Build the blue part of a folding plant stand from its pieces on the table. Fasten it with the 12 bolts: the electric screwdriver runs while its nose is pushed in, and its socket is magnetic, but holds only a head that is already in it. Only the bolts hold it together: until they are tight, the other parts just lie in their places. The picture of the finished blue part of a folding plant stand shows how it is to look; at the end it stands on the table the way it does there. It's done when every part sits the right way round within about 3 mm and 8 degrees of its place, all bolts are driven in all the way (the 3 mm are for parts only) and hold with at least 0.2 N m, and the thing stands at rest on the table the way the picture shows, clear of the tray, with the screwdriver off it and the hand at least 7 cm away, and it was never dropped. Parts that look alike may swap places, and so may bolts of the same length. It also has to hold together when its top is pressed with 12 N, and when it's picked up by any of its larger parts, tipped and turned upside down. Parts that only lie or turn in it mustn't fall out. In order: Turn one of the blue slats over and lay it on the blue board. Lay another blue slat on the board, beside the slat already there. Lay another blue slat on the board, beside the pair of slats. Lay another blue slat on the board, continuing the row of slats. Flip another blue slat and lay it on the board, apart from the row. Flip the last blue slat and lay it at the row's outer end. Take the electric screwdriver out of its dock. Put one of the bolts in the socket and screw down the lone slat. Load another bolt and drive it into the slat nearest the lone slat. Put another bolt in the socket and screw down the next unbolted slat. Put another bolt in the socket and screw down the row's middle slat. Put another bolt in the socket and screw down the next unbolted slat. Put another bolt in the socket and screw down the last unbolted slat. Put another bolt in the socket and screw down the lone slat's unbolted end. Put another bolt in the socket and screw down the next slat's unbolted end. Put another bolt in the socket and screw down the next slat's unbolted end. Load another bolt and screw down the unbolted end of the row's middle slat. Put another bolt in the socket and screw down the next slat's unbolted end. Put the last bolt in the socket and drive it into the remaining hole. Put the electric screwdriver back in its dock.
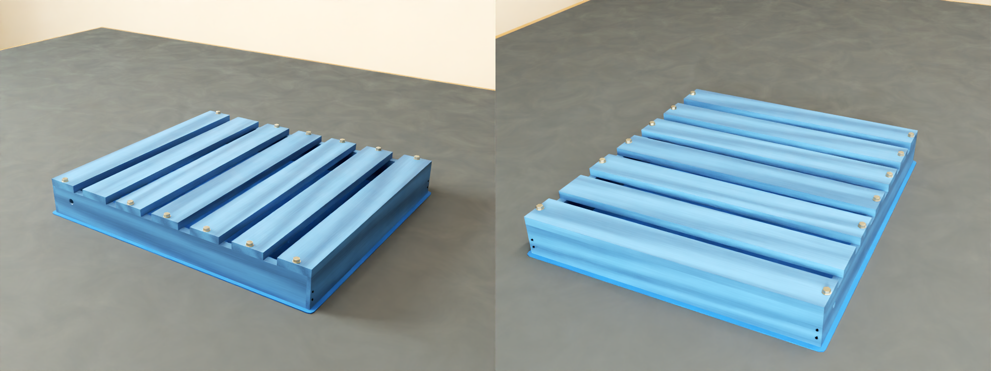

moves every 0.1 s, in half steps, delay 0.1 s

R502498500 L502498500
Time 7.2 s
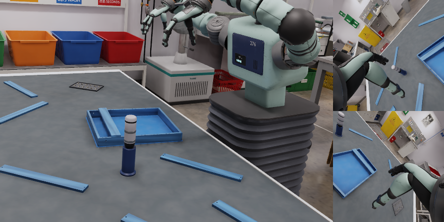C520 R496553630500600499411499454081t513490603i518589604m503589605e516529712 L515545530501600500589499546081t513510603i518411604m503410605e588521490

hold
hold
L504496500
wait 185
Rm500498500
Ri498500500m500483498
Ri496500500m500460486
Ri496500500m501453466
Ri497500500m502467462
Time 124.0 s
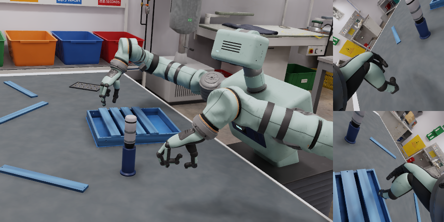C520 R460607559500600499439499421022t513515604i512563606m505537562e493588644 L517607448501600500600499505022t514484591i514437592m505463562e611576429

Re500500496
L508490504
hold
hold
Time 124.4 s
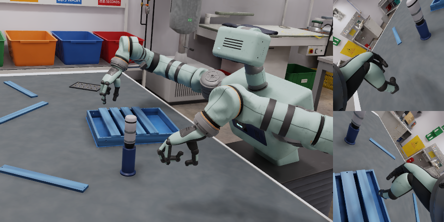C520 R461606559499600498439498421022t513515604i512563606m505537562e494587644 L518606448500600500600500505022t514484591i514437592m505463562e612573429

hold
L502496502500502500500
L500496504498504502500
L490500506496510504500t499504500i499496500
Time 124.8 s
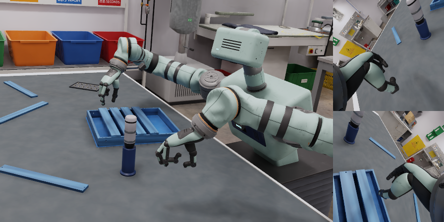C520 R460606559500600498439498421022t513515604i512563606m505537562e494587644 L517606448500600500600500503022t514484591i514437592m505463562e611574429

L478506510494518508500t498505500i499495500
L468510514492524510500
L464512516490528510500t500502500
L462514518488532512500
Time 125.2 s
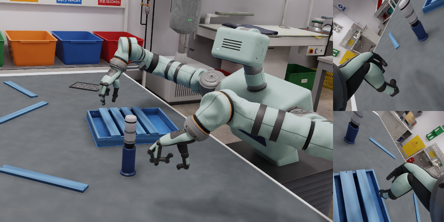C520 R460606559500600499439499421022t513515604i512563606m505537562e494587644 L510609451493600495599506486029t512489591i513432592m505463562e606576429

L460514518488532514500
L460512518488532514500
L460512518488532514500
L460514518488532514500
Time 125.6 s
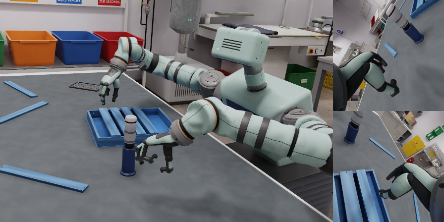C520 R460606559500600498439499421022t513515604i512563606m505537562e494587644 L500613454481598488591513461029t513489591i513432592m505463562e599581428

L460512516488532512500
L460512516490532512500
L460514516490532514500
L460514516488532514500
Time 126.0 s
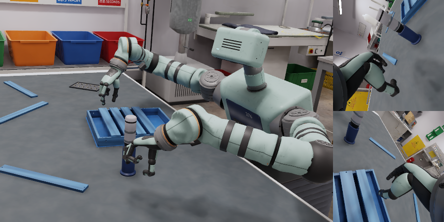C520 R460606559500600498439499421022t513515604i512563606m505537562e494587644 L490616457469594486577516438029t513489591i513432592m505463562e591587429

L462514516488532514500
L462514516488532514500
L462514516488530512500
L460514516488530512500
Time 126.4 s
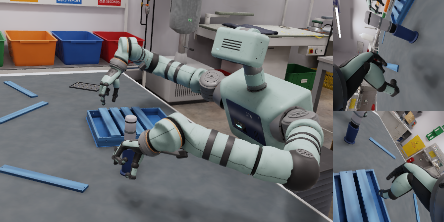C520 R460606559500600498439499421022t513515604i512563606m505537562e494587644 L481620461457590487558516420029t513489591i513432592m505463562e582593432

L460514516488532514500e450528524
L460512516488532514500
L460512516488532514500
L462514516488532514500
